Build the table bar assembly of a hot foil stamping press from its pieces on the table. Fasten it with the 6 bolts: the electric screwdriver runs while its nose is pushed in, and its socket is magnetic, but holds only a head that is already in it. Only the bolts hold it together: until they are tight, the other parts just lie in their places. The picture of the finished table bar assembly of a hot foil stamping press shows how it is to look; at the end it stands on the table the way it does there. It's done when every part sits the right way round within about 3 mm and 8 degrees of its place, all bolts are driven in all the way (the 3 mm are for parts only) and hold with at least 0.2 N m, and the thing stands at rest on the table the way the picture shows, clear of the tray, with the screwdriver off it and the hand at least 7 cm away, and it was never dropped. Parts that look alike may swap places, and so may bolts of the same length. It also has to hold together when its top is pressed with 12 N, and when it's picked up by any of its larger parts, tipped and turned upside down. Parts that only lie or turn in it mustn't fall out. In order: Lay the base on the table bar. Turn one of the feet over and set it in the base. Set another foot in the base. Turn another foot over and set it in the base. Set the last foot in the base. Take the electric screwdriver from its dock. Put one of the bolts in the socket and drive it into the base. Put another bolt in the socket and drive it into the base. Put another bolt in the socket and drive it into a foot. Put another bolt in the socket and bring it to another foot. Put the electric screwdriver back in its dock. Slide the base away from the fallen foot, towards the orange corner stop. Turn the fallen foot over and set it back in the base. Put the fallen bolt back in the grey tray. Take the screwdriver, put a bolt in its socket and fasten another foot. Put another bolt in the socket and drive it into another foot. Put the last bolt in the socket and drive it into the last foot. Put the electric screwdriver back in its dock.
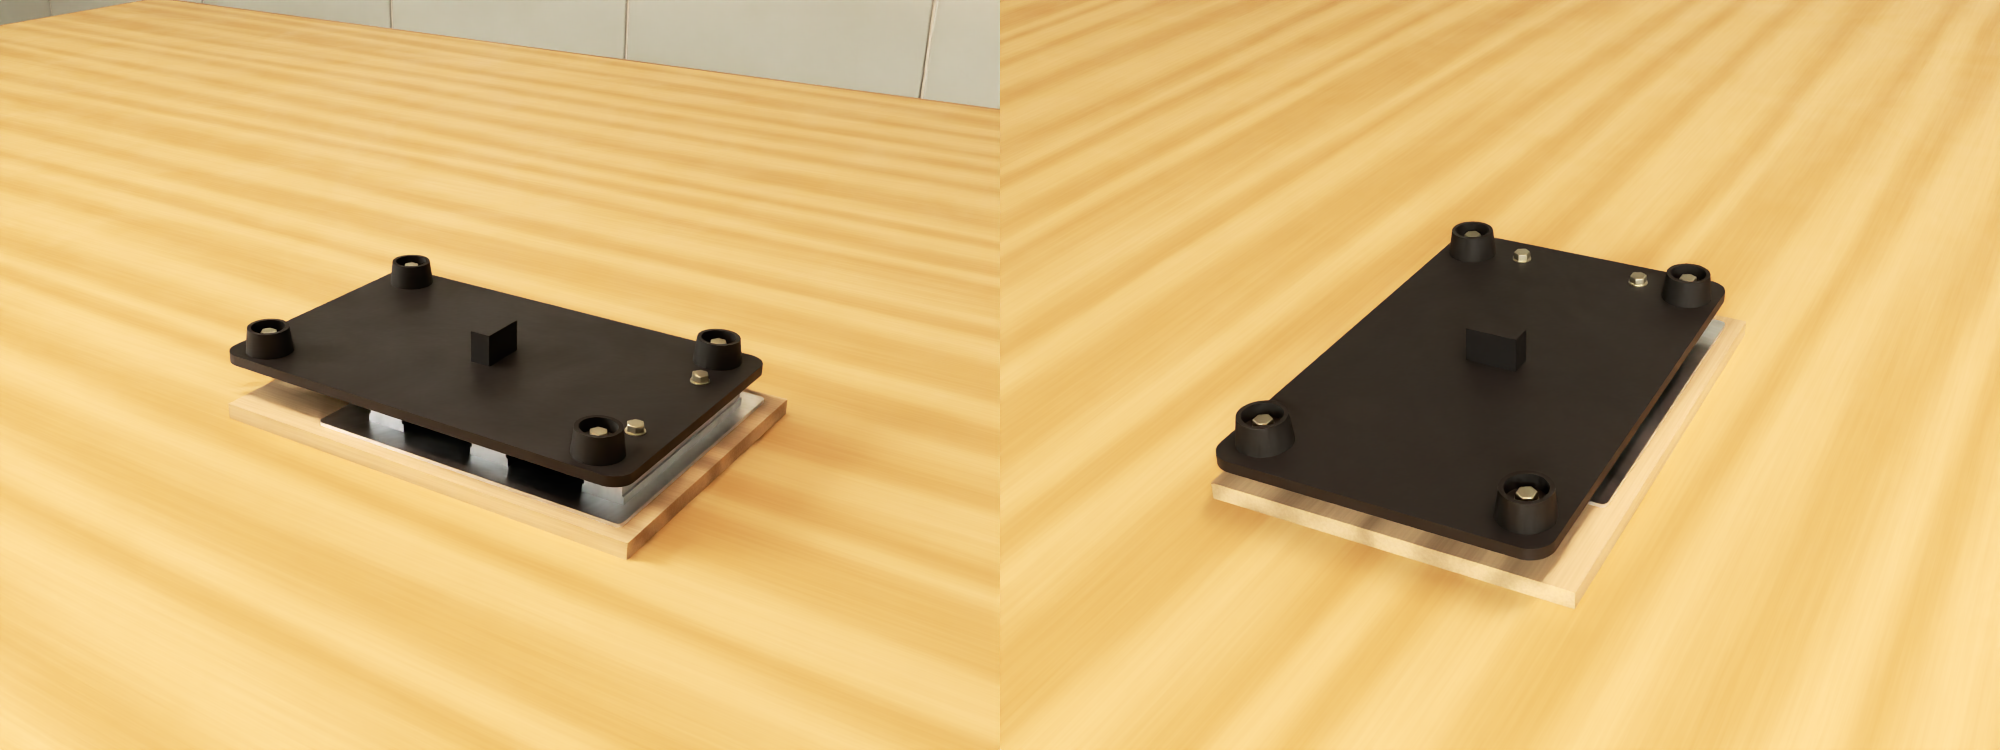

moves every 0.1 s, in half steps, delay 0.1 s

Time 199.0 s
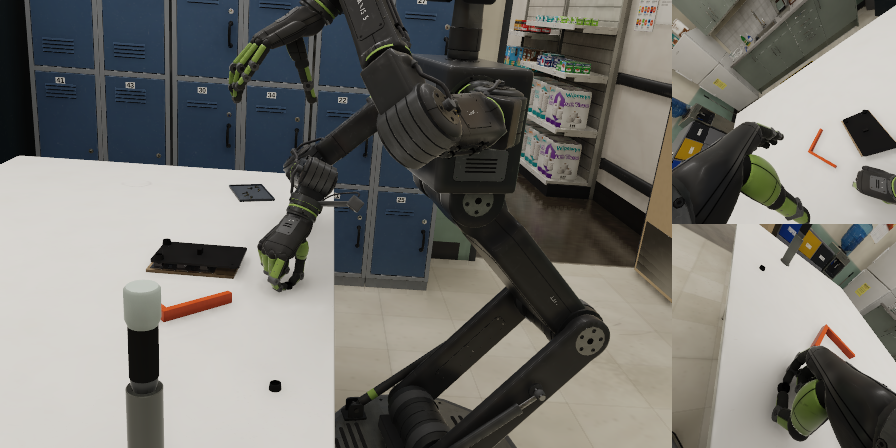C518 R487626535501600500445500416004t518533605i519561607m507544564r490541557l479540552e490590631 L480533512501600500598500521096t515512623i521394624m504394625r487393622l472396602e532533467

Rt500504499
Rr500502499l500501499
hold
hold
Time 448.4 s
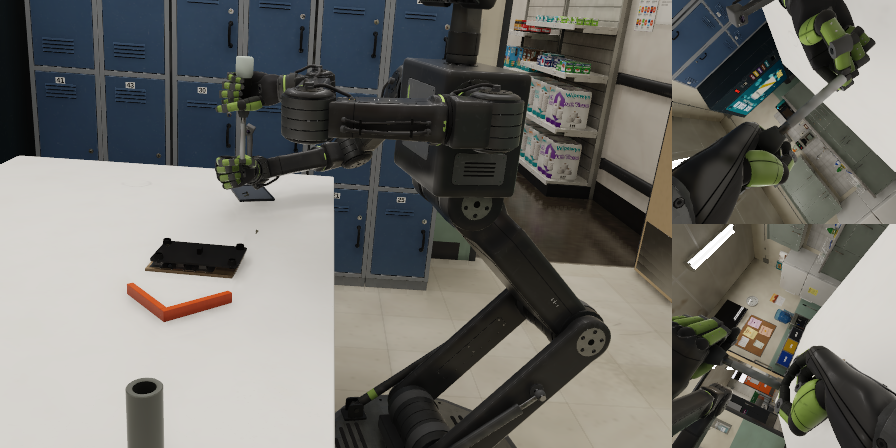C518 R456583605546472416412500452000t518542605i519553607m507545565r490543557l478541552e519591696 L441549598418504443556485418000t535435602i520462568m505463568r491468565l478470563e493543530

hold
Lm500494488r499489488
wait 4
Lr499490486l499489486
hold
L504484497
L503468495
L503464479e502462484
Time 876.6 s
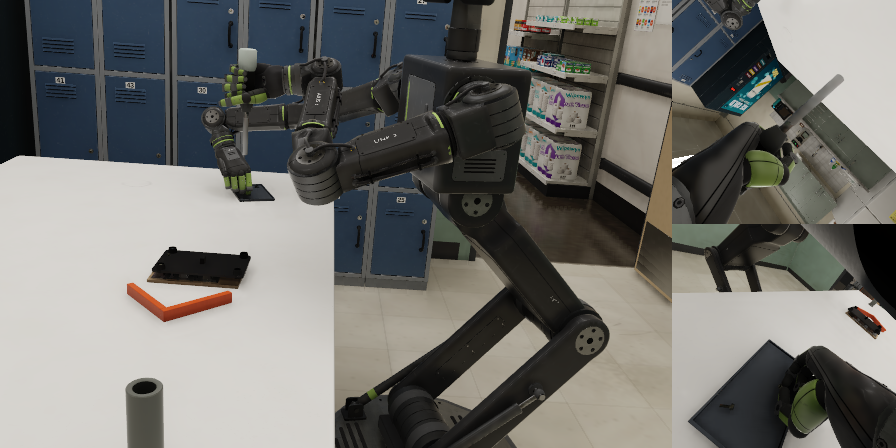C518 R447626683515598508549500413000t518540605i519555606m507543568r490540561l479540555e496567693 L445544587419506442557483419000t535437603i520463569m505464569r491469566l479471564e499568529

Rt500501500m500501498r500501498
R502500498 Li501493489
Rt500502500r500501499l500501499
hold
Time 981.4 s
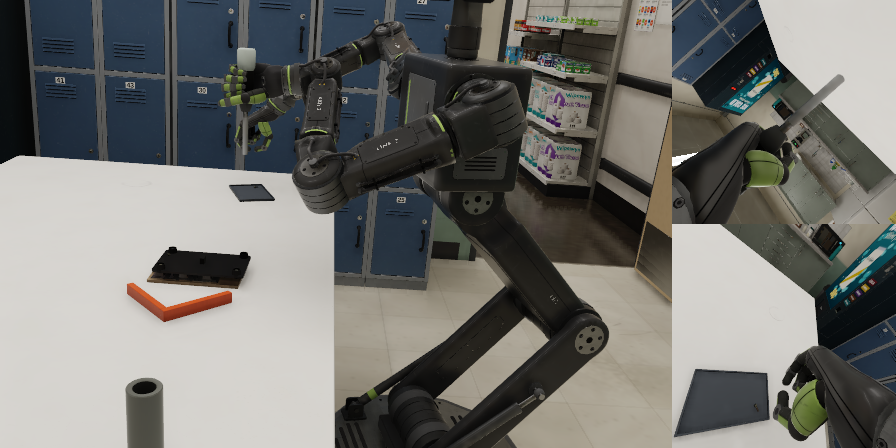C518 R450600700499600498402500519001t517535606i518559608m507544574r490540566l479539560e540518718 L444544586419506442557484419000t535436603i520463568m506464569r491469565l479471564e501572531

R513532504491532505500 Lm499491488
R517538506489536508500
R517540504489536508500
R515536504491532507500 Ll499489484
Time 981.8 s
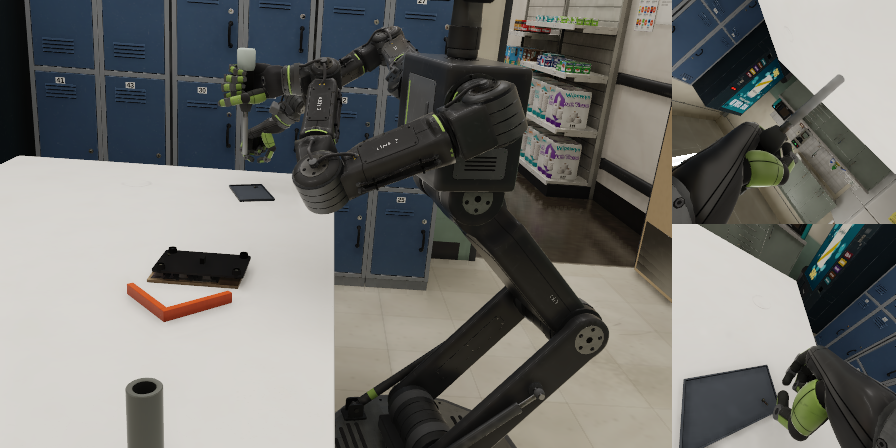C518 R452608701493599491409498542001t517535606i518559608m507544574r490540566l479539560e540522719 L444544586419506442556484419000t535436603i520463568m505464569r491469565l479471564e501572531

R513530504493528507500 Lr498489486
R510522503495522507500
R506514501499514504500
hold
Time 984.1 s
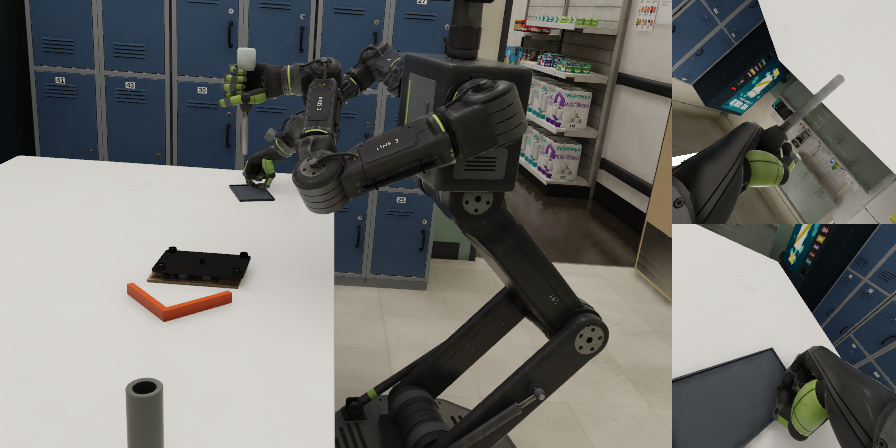C518 R452625701487598488418496558001t517535606i518559608m507544574r490540566l479539560e534533719 L444544586419506442557484419000t535436603i520463568m506464569r491469565l479471564e501572531

Lr498489486
hold
Rt500500501i500499500
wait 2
R504500497 Lm500491488
hold
Ri500499499
R504498497 Lr499489486
Rt500502500i500498500
R502500498t500501499i500498499m500500499r500500499
Rt500503498i500497499m500500497r500500497l500500498
R502498498
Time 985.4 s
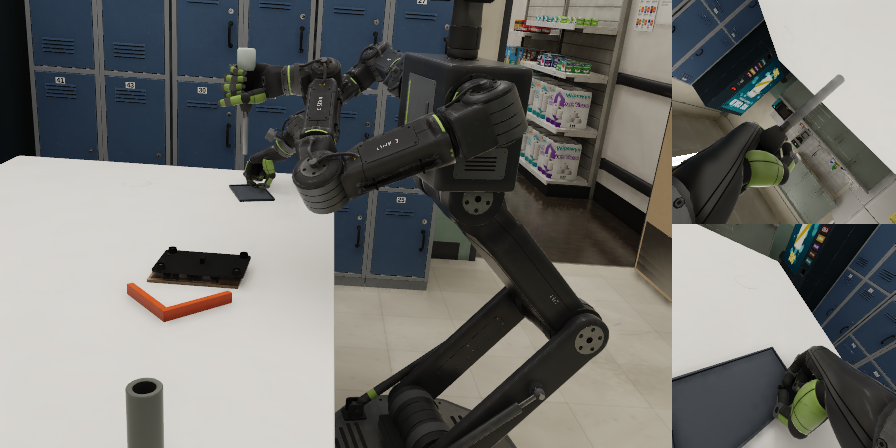C518 R453625701487598488418496558000t518537606i519557607m507544573r490540565l479539559e534533720 L444544586419506442557484419000t535436603i520463568m505464569r491469565l478471564e501572531

Ri500498499m500500497r500500497l501500497
Rm500500497r500500497 Lr500488486
Rt500501500i500499500m500500497r500500497l500500497 Lm501491488
Rt500501500i500499500m500500497r500501497
Ri500499500m500500497l500501498
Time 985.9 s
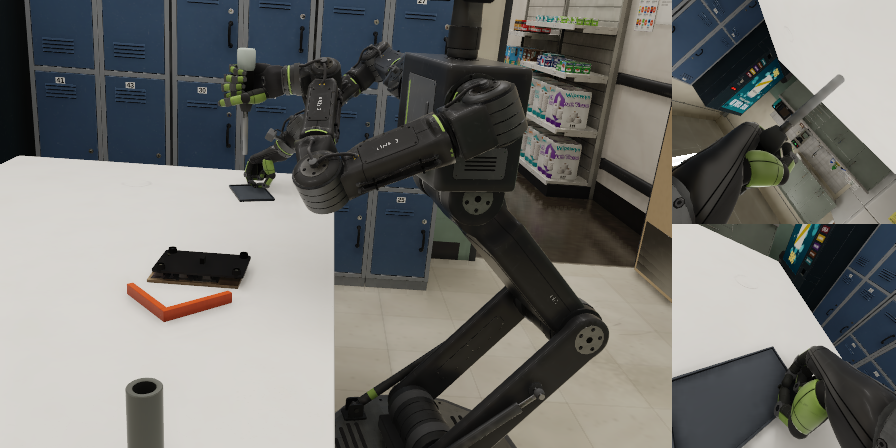C518 R453625701487598488418496558000t518539605i519554606m507544569r490540560l479539555e534533719 L444544586419506442557484419000t535436603i520463568m506464569r491469565l479471564e501572531

Rt500502500i500499500 Lm500491488
Ri500499500m500501498r500501499l500501499
Rl500501499 Lr499489486
Ri500498499
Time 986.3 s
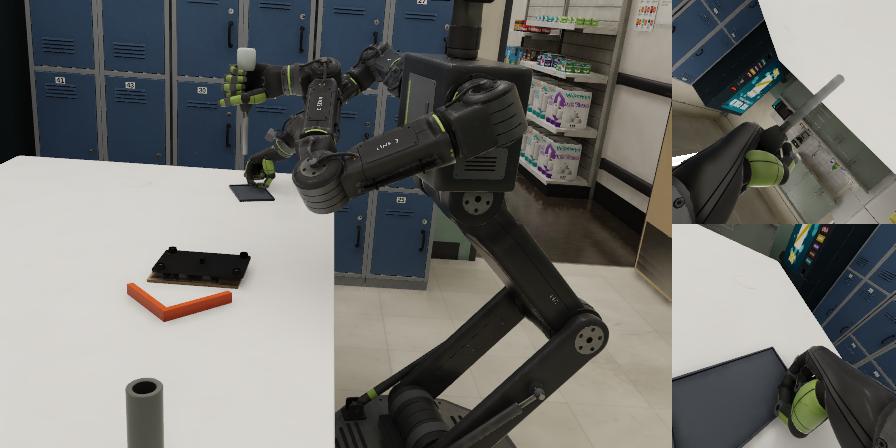C518 R453625701487598488418496558000t518539605i519554607m507544566r490541559l479540554e534533719 L444544586419506442557484419000t535436603i520463568m506464569r491469565l479471564e501572531

Rt500502499 Ll499488485
R504498497i500498500
R504500497 Lr498489486
hold
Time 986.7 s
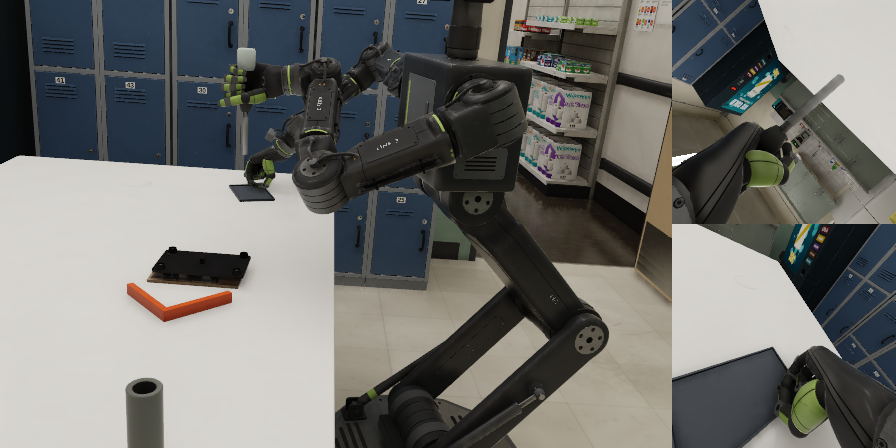C518 R453625701487598488418496558000t518539605i519554606m507545565r490542558l479541553e534533720 L444544586419506442557484419000t535436603i520463568m506464569r491469565l479470564e501572531

hold
Rt500502500i500498499 Lm499491488
Ll499489484
hold
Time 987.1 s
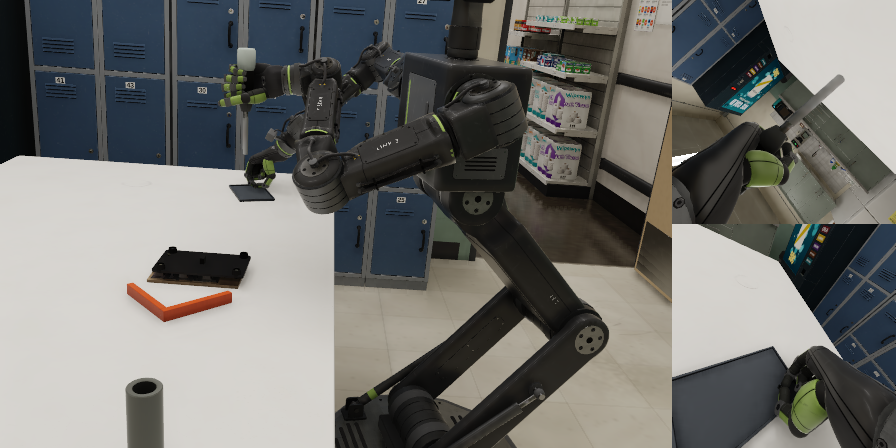C518 R453625701487598488418496558000t518540605i519553607m507545565r490542558l479541553e534533720 L444544586419506442557484419000t535436603i520463568m505464569r491469565l479470564e501572531

hold
Lm500491488
Ri501497498 Lr499489486
R502494500t501503499
R502486500r500501499
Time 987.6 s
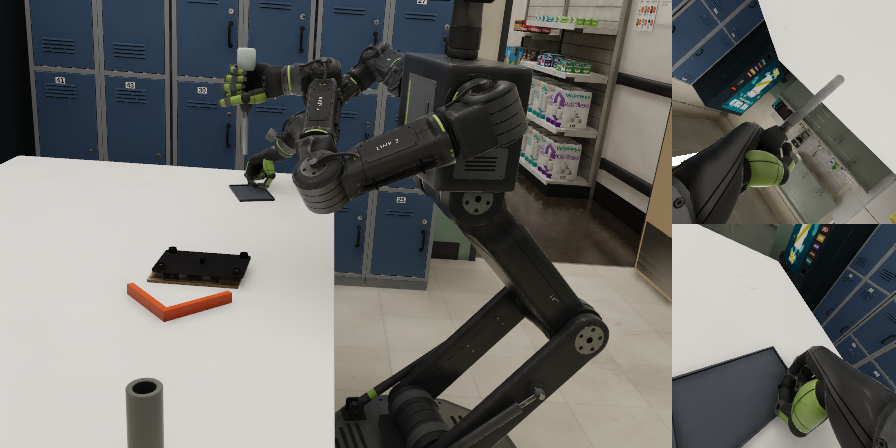C518 R453625701487598488418496558000t518540605i519553607m507545565r490542558l479541553e534533720 L444544586419506442557484419000t535436603i520463568m505464569r491469565l478470564e501572531

R500476500
R500470498t500502499m500500499l500501499
R499466490
R493466481
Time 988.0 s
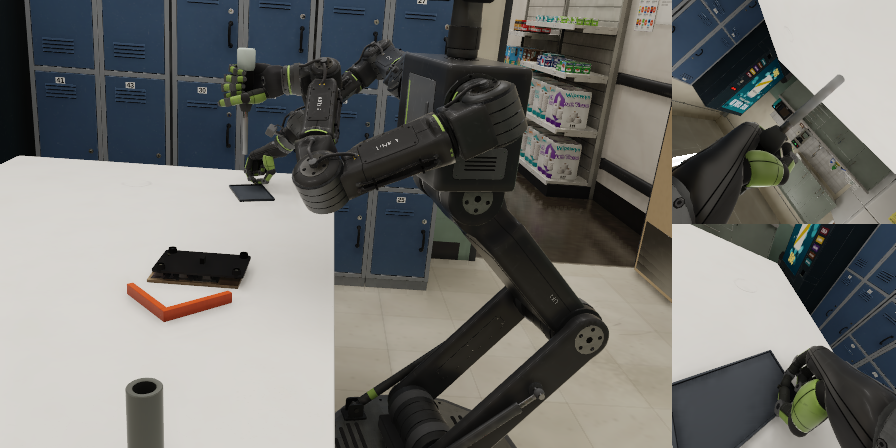C518 R453621701487598488418496558000t518541606i519553607m507545565r490543558l479541553e536530720 L444544586419506442557484419000t535436603i520463568m505464569r491469565l478470564e501572531

R487476465 Lr500489486
R479486452
R474490447
R472492447 Lm501491488
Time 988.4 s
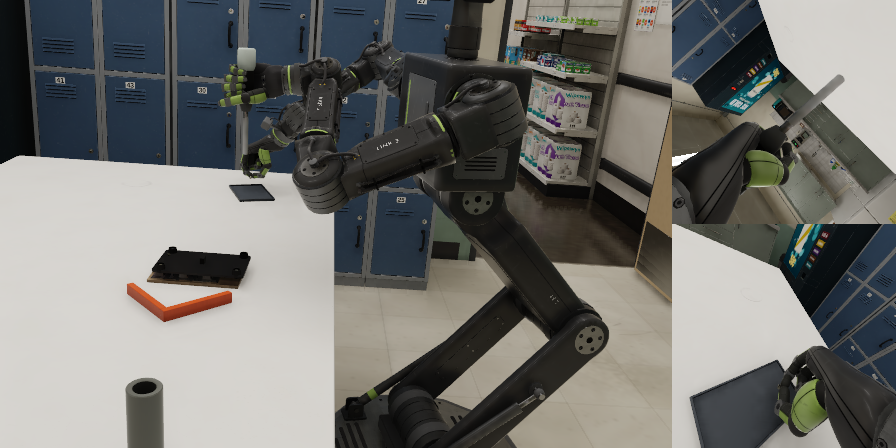C518 R450617694487598488418496557000t518541605i519553607m507545564r490543557l478542552e534533719 L444544586419506442557484419000t535436603i520463568m505464569r491469565l478470564e501572531

R474492447
R474490447 Ll499489483
R477492449
R481496454 Lm500491488r499489486
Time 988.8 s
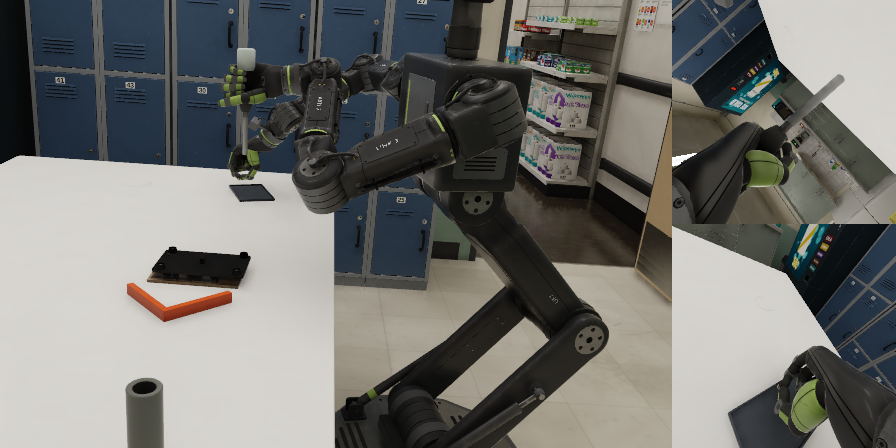C518 R443615683487598488418496557000t518541605i519553607m507545564r490543557l478542552e527542718 L444544586419506442557484419000t535436603i520463568m506464569r491469565l478471564e501572531

R487496464
R490496473
R496496484
Ri500496498 Li500492490
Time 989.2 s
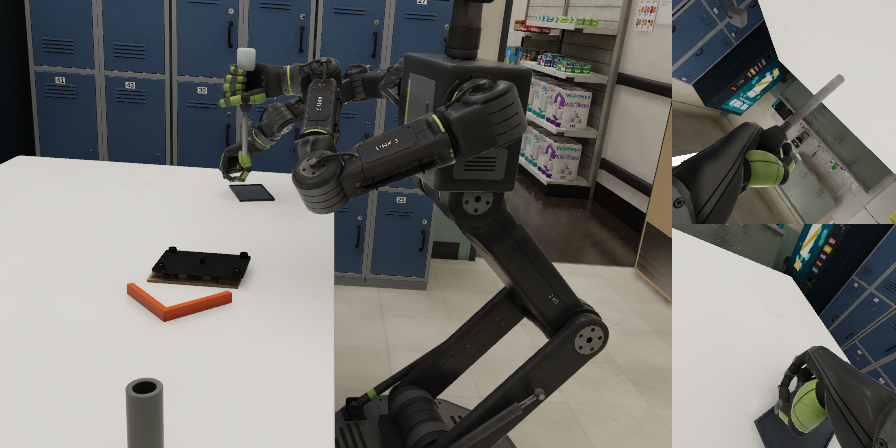C518 R439615675487598488418496558000t518541605i519553607m507545564r490543557l478542552e522548715 L444544586419506442557484419000t535436603i520463568m506464569r491469565l478471564e501572531

hold
Lm499491488
hold
Lr498489486l500488484
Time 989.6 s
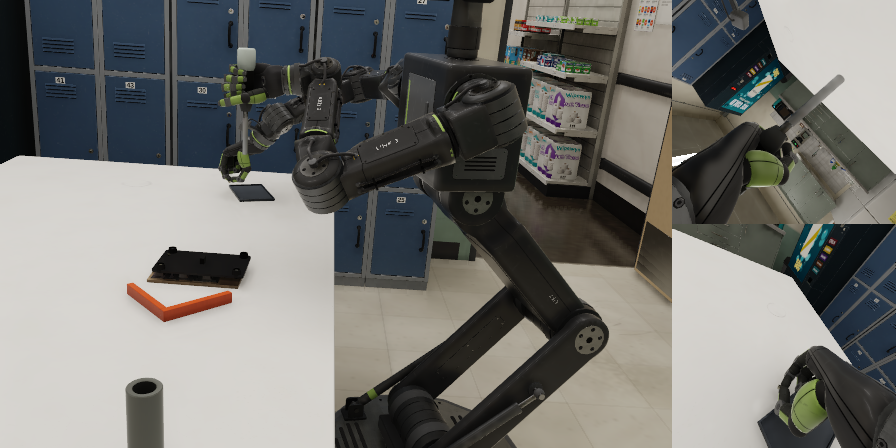C518 R439615674487598488418496557000t518540606i519553607m507545564r490543557l478542552e521549715 L444544586419506442557484419000t535436603i519463569m505464569r491469565l478471564e501572531

Li501493490
hold
hold
hold
hold
Li501493490m500491488r499489486l499489484
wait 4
Lm501491487
hold
Li502493490r500489486
hold
Lm500491488
hold
Li501493490
hold
Lr499489486
hold
hold
Lm499491488
Li500493490
Lr498489486
hold
hold
Ll499489484
R503494493500496500500i501496497
R504492487500490500500 Li501493490m500491488
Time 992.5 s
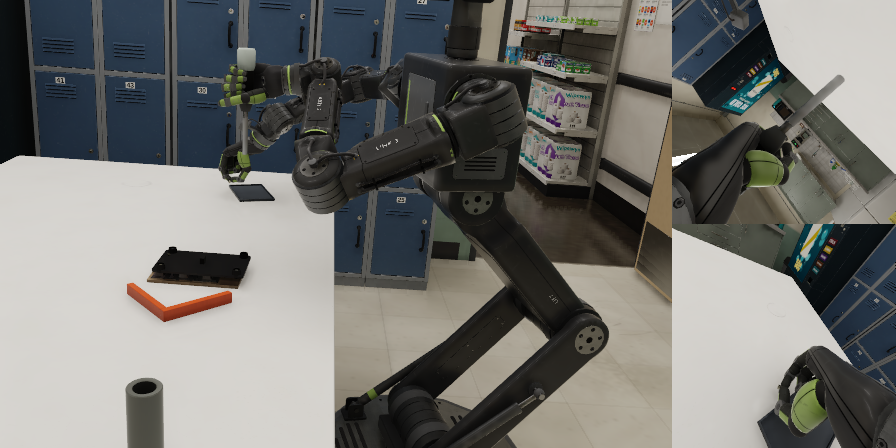C518 R439615674487598488418496557000t518540606i519553607m507545564r490543557l478542552e521549715 L444544586419506442557484419000t535436603i520463569m505464569r491469565l479471564e501572531

R505486479500484500500
R508482471500478500500t500502500
R509478466500472500500 Lr499489486
R511474462500468500500
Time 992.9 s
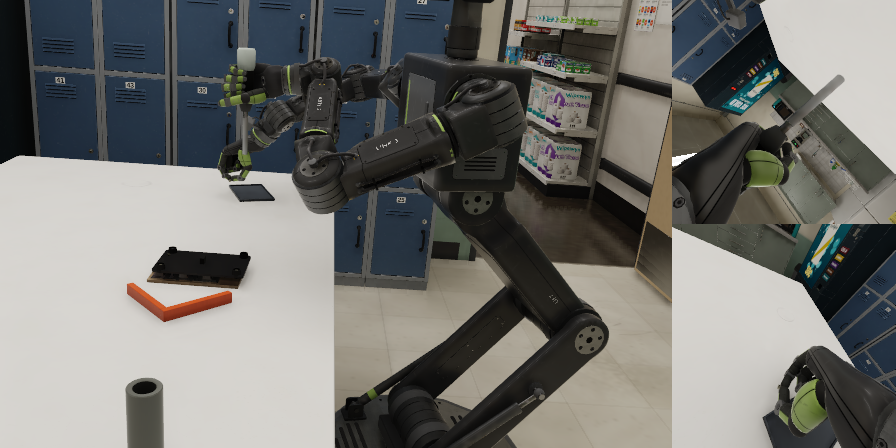C518 R440613670489598487412496548000t518540606i519553607m507545564r490543557l478542552e522548716 L444544586419506442557484419000t535436603i520463569m505464569r491469565l478471564e501572531

R510472460498466500500
R510474458498466500500
R508474458500466500500
R508472458500466500500 Lr500488486
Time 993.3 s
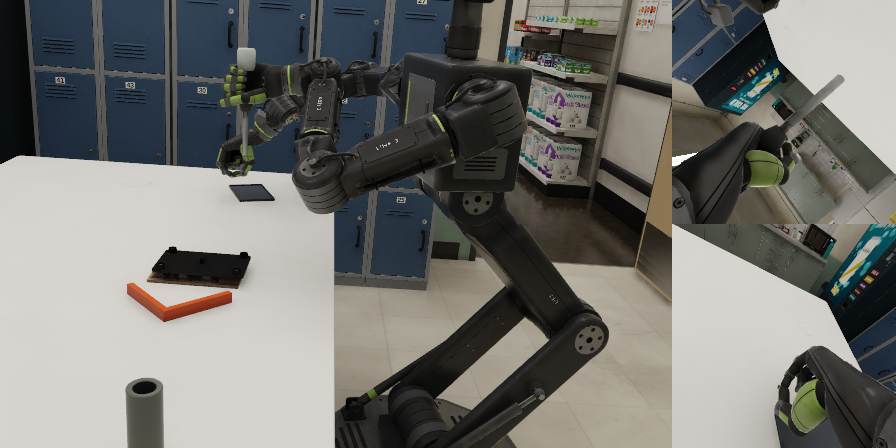C518 R442608662493598484403497524000t518540606i519553607m507545564r490543557l478542552e523545716 L444544586419506442557484419000t535436603i520463569m505464569r491469565l478471564e501572531

R510472458500466498500 Lm501491488
R512476456500466498500
R510478458498468500500
R509478462498470500500
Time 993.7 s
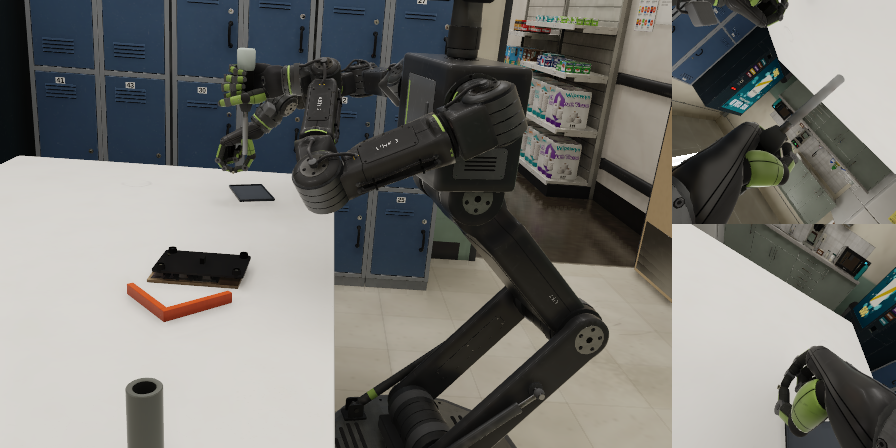C518 R443603652498598483400498498000t518540606i519553607m507545564r490543557l478542552e522546716 L444544586419506442557484419000t535436603i520463568m506464569r491469565l478471564e501572531

R508478469496474499500
R508482473492478497500
R509488479490482497500 Lm500490489r499489486
R508490485487486496500
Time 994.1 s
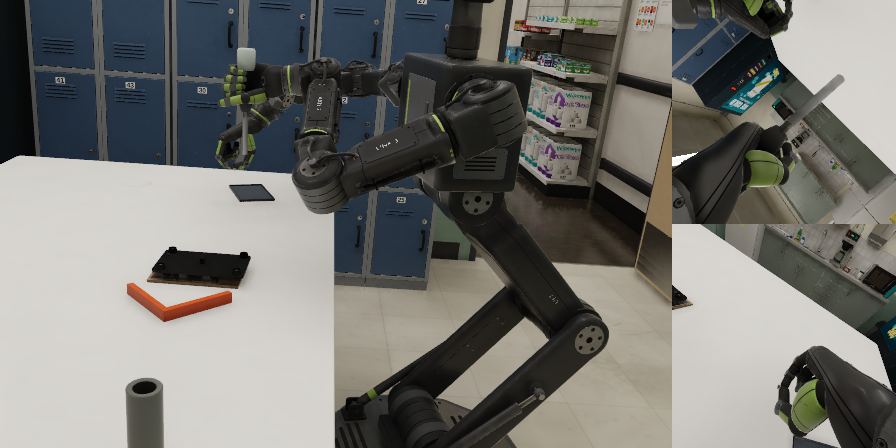C518 R445599645503598479402498478000t518540606i519553607m507545564r490543557l478542552e521546715 L444544586419506442557484419000t535436603i520463568m506464569r491469565l478471564e501572531

R504492487487490496500 Li502493490
R504492487485490496500
R506494485485490496500 Lm499491488r498489486
R506494485485490494500
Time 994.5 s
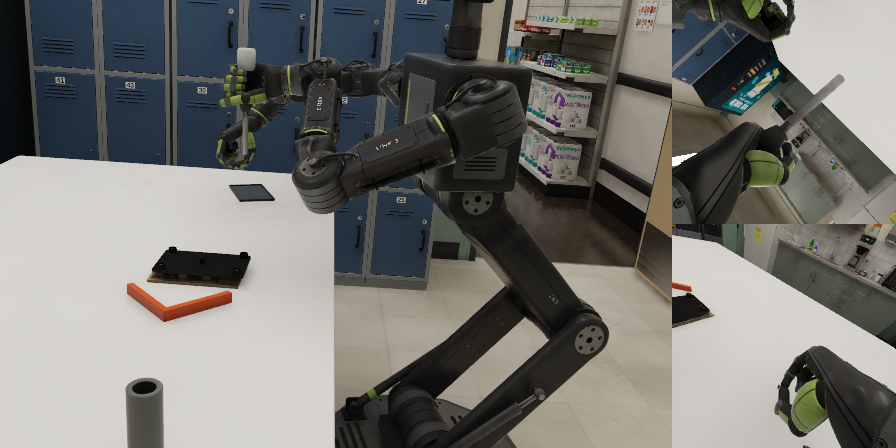C518 R446597642508595470405498469000t518540606i519553607m507545564r490543557l478542552e521546716 L444544586419506442557484419000t535436603i520463568m506464569r491469565l478471564e501572531

R506492485485488494500 Li501493490
R506492485487488494500
R506492483487488494500 Ll499488484
R506492483485488494500
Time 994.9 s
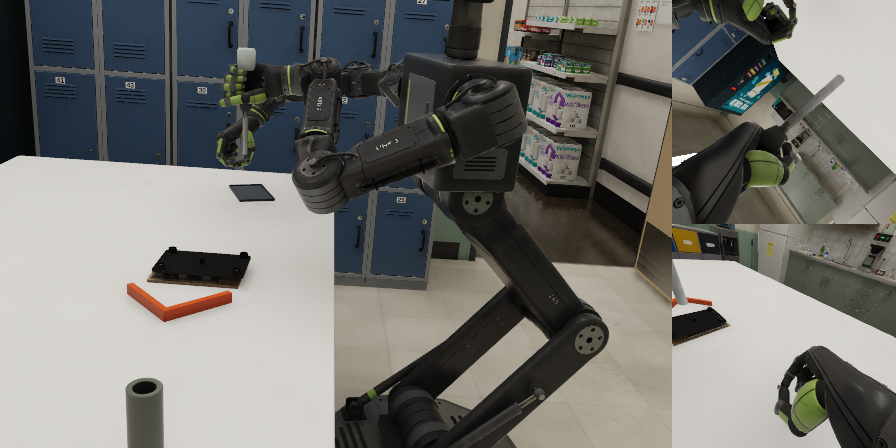C518 R447596638515591461408498461000t518540606i519553607m507545564r490543557l478542552e521547715 L444544586419506442556484419000t535436603i520463568m505464569r491469565l478471564e501572531

R506492483485490492500 Lm500491488
R505492481482490490500
R507492477482490490500
R505492477482492488500 Li500493490r499489486
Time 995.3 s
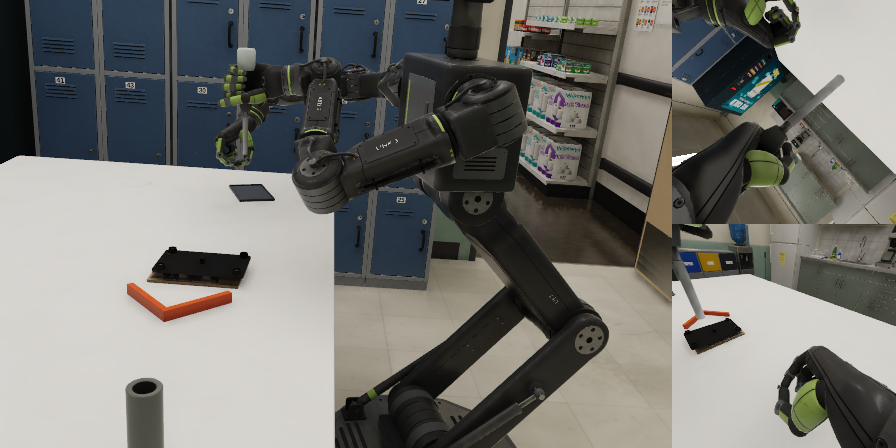C518 R448594634524584452411498454000t518540606i519553607m507545564r490543557l478542552e519549714 L444544586419506442557484419000t535436603i520463568m505464569r491469565l478471564e501572531

R505490477480496489500
R507492477478498487500
R510492474478500487500
R510492472478500485500
